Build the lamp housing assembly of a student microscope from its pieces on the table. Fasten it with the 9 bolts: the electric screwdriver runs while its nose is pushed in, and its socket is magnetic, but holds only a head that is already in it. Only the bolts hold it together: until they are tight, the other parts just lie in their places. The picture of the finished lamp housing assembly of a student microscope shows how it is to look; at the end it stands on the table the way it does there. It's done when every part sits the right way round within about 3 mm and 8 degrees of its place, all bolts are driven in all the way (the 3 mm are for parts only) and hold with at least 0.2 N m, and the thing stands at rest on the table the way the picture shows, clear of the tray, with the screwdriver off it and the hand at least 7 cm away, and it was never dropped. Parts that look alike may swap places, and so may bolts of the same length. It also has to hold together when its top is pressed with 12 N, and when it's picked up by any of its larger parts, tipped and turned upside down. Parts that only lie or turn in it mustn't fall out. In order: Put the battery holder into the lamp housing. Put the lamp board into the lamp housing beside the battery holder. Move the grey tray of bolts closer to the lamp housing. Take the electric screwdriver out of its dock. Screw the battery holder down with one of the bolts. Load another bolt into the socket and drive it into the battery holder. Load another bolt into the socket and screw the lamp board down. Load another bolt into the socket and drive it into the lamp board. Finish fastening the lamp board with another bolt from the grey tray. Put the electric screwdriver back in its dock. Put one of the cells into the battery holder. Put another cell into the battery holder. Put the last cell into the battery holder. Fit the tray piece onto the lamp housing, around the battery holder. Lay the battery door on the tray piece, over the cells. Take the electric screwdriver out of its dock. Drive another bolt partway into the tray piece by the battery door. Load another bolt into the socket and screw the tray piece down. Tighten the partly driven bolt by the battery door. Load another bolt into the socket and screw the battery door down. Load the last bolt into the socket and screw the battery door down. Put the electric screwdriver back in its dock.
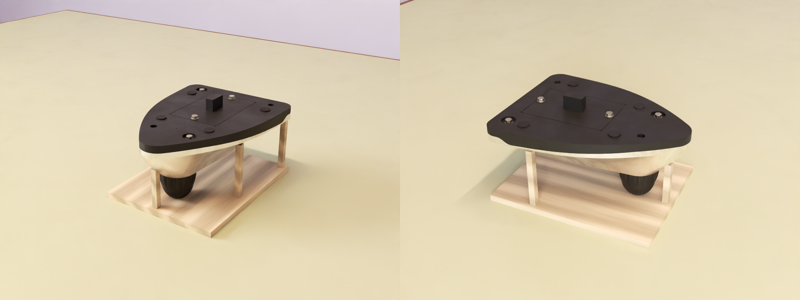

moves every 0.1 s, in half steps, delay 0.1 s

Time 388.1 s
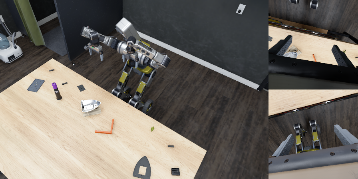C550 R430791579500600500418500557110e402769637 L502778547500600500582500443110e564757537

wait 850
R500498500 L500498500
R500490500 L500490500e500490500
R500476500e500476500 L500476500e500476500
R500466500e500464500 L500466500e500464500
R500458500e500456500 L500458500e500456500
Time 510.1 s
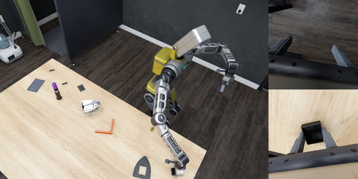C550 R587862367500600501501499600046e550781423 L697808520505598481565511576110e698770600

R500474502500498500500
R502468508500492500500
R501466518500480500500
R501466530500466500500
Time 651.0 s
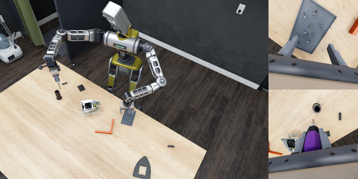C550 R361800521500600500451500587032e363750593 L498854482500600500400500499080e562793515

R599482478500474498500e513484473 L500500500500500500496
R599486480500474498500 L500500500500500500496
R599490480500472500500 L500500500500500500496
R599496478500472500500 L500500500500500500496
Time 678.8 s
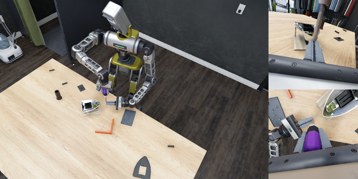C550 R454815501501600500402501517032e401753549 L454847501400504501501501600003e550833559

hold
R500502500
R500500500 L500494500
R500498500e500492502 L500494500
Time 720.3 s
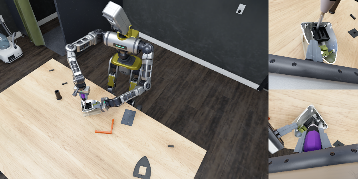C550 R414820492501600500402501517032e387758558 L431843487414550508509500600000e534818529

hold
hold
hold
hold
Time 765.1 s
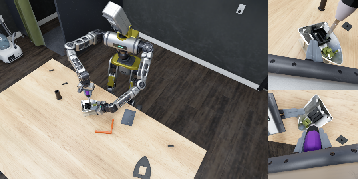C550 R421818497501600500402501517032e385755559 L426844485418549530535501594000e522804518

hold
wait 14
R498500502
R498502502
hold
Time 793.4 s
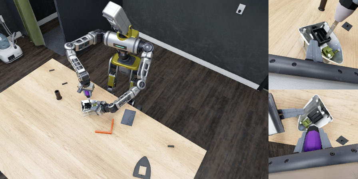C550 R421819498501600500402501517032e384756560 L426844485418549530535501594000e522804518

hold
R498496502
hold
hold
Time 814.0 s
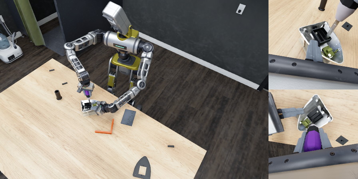C550 R421819498502600499402502517032e384756560 L426844485418549530535501594000e522804518

R500500500
hold
R498500502
R498502502
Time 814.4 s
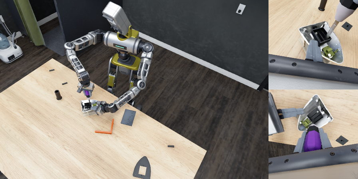C550 R421819498501600500402502517032e384755560 L426844485418549530535501594000e522804518

hold
hold
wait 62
R498498502
R498496502
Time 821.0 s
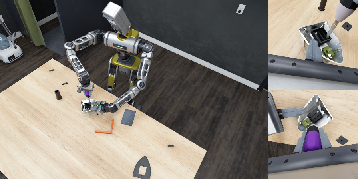C550 R421819498502600499402502517032e384755560 L426844485418549530535501594000e522804518

hold
hold
hold
R500498500
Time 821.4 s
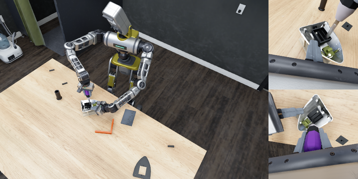C550 R421819498502600500402502517032e384755560 L426844485418549530535501594000e522804518

R500500500
R500502502
R498502502
hold
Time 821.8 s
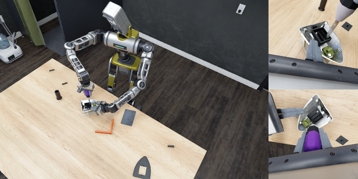C550 R421819498501600499402501517032e384755560 L426844485418549530535501594000e522804518

hold
hold
hold
hold
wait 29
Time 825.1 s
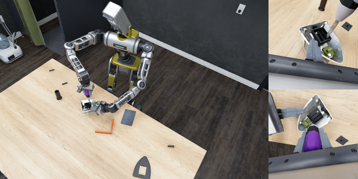C550 R421819498502600499402502517032e384755561 L426844485418549530535501594000e522804518

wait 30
R500498500
hold
R498496500
R498496502
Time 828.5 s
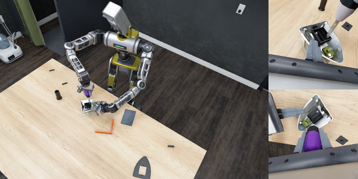C550 R421819498501600500402501517032e384755560 L426844485418549530535501594000e522804518

R498498502
hold
R500502500
hold
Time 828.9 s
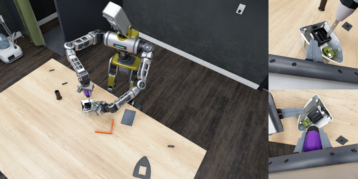C550 R420819498502600499402502517032e384755561 L426844485418549530535501594000e522804518

hold
R498502502
hold
hold
hold
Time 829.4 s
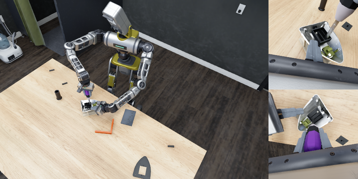C550 R421819498502600499402502517032e384755561 L426844485418549530535501594000e522804518

hold
hold
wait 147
L502498500
R500500500 L502492498
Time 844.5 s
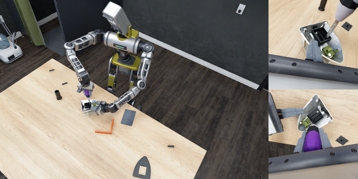C550 R420819498502600499402502517032e384755561 L426844485418549530535501594000e522804518

R500494500 L506486498
R500488500 L510478496500500500507
R500480500 L510472498494502498500
R500474500 L508466500486506499506
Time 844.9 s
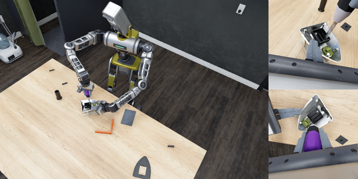C550 R420818498501600500402501517032e384755560 L428841484418549530535501594003e524804517

R500470500 L502470504474516497500
R498468502 L496474510462526496512
R487470513 L491480516450534494500e495468484
R473470527 L489488518442542492508
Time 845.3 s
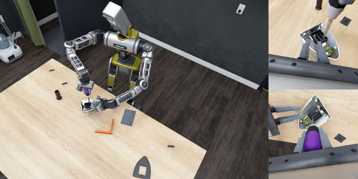C550 R420813498501600500402501517032e384753561 L428835485422555529543514589020e526801515

R456472544 L489494520440548493500
R440476557 L491498520442550490512
R431476565e447488572 L491502518445552488500
R429476569 L491504518449556488509
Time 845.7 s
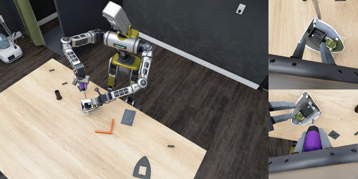C550 R413807506501600500402501517032e375750570 L426833489435572525570544557040e523794512

R431478565 L495506518451558486500
R438482559502500500500 L495508518453560486512
R452486544 L495508516457564486500
R469490527 L497508516461564484508
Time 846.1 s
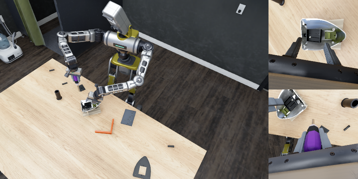C550 R395802522501600500401501517032e365749587 L424834493454587517588547496061e516788511

R485494513 L499508516465566481500
L499508516469568479508e452468510
Re502494502 L497512516473568479500
R500498500 L497516514475568477508
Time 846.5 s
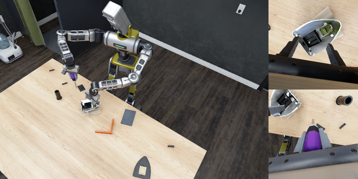C550 R391801525501600500401501517032e363750592 L423836497475596510577526441077e506782513

L499520514479566477500
L499520512485560481504
L500518510491544484500
L500514506494528488500
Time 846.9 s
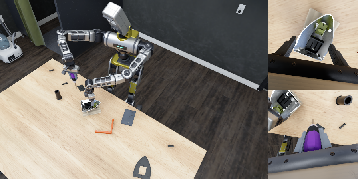C550 R391801525501600500401501517032e364749592 L423839500493600503546506411089e495779518

L500508504496514494500
hold
hold
L500500500500500500500
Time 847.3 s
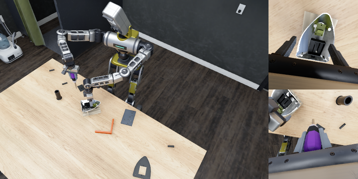C550 R391801525501600500401501517032e364749592 L423842501500600499528499404089e492779521

hold
hold
hold
hold
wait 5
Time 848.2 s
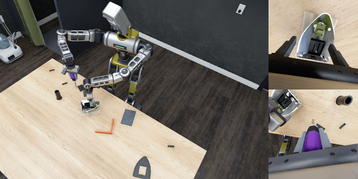C550 R391801525501600500401501517032e364749592 L423842501500600499528499404089e492779521

hold
hold
hold
hold
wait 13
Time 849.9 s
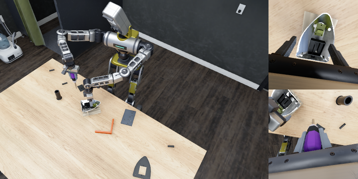C550 R391801525501600500401501517032e364749592 L423842501500600499528499404089e492779521

hold
hold
hold
hold
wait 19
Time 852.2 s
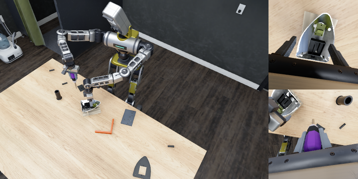C550 R391801525501600500401501517032e364749592 L423842501500600499528499404089e492779521

hold
hold
hold
hold
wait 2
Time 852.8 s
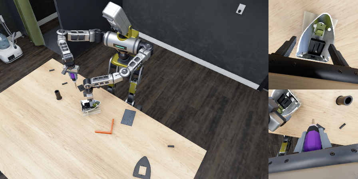C550 R391801525501600500401501517032e364749592 L423842501500600499528499404089e492779521

hold
hold
hold
hold
hold
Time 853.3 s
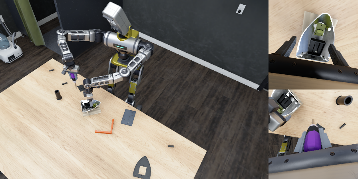C550 R391801525501600500401501517032e364749592 L423842501500600499528499404089e492779521

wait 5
L500502500
L500506500
L500512500
L500518500
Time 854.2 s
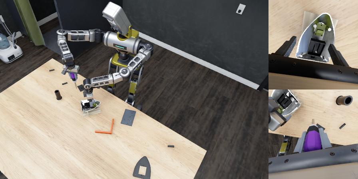C550 R391801525501600500401501517032e364749592 L423843501500600499528499404089e491779521

L500520502
L502518500
L502516498
L500514500
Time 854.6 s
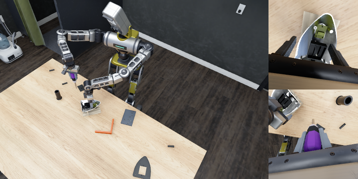C550 R391801525501600500401501517032e364749592 L423847501500600500528499404089e491781522

L500510502
L500506500
L500504500
hold
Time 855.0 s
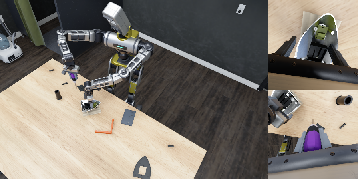C550 R391801525501600500401501517032e364749592 L423849501500600499528499404089e490782523

hold
L500502500502500502500
hold
hold
hold
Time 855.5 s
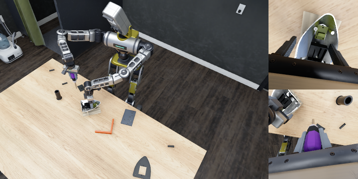C550 R391801525501600500401501517032e364749592 L423849501500600499528500404089e491782523

hold
hold
hold
hold
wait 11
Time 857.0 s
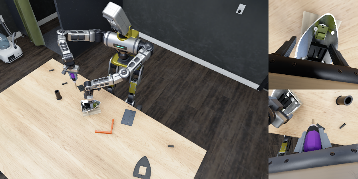C550 R391801525501600500401501517032e364749592 L423849501500600499529500404089e491782523

hold
hold
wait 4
L500504500502502500488
Le498494502
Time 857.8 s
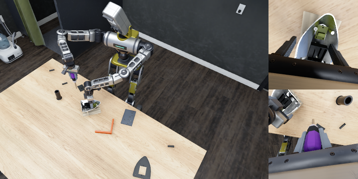C550 R391801525501600500401501517032e364749592 L423849501500600499529500404089e491782523

hold
hold
hold
L500502500500500500507
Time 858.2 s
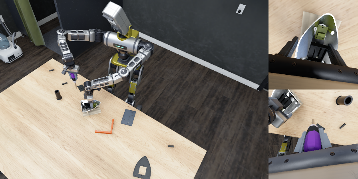C550 R391801525501600500401501517032e364749592 L423849501500600500528500404080e490781523

hold
hold
hold
hold
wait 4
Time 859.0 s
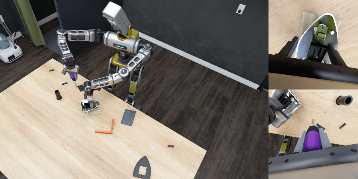C550 R391801525501600500402501517032e364749592 L423849501500600500528500404080e490781523

hold
hold
hold
hold
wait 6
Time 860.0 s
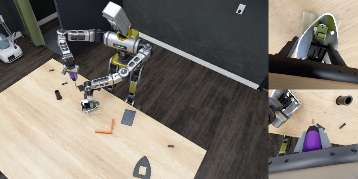C550 R391801525501600500401501517032e364749592 L423849501500600500528500404080e490781523

hold
hold
hold
hold
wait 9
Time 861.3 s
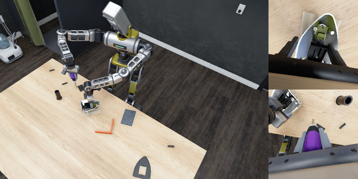C550 R391801525501600500401501517032e364749592 L423849501500600500528500404080e490781523

hold
hold
hold
hold
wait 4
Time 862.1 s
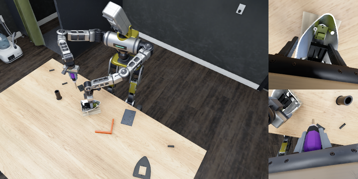C550 R391801525501600500401501517032e364749592 L423849501500600500528500404080e490781523

hold
hold
hold
hold
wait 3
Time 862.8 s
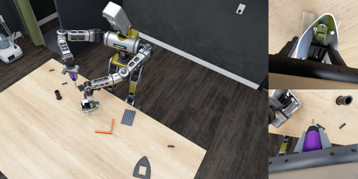C550 R391801525501600500401501517032e364749592 L423849501500600500528500404080e490781523

hold
hold
hold
hold
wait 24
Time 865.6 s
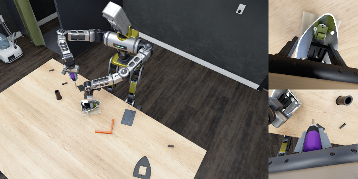C550 R391801525501600500401501517032e364749592 L423849501500600500527500404080e490781523

hold
hold
hold
hold
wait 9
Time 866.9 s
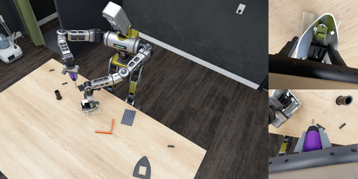C550 R391801525501600500401501517032e364749592 L423849501500600500527500404080e490781523

hold
hold
hold
hold
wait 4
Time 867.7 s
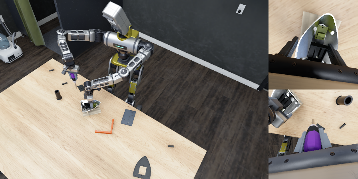C550 R391801525501600500401501517032e364749592 L423849501500600500527500404080e490781523

hold
hold
hold
hold
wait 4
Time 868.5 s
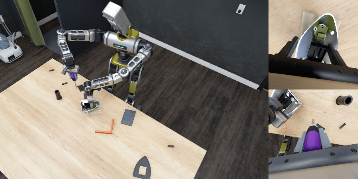C550 R391801525501600500401501517032e364749592 L423849501500600500527500404080e490781523

hold
hold
hold
hold
hold
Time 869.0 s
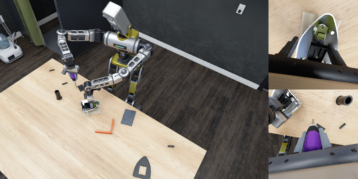C550 R391801525501600500401501517032e364749592 L423849501500600500527500404080e490781523

hold
hold
hold
hold
hold
